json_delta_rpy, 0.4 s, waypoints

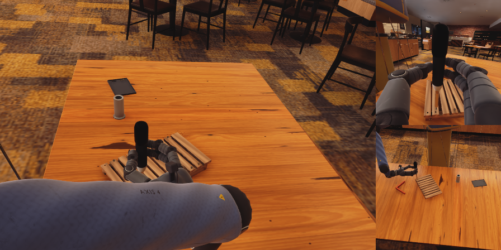R 506 -438 199, -6 100 -1, 100 6 1, 23, tips 0 -23 176, 15 22 178, -15 23 178. Base. Camera 275 -962 708, 46 67 -58, 86 -50 10

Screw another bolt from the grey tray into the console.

{"arm": {"position": {"x": -0.7, "y": 0.4, "z": -3.5}, "rotation": {"roll": 0.0, "pitch": 0.3, "yaw": 0.0}, "grip": 0.05, "thumb": {"thumb_x": 0.0, "thumb_y": 22.2, "thumb_z": -9.3}, "index": {"index_x": 0.0, "index_y": -17.5, "index_z": -6.1}, "middle": {"middle_x": 0.0, "middle_y": -16.7, "middle_z": -5.8}}}
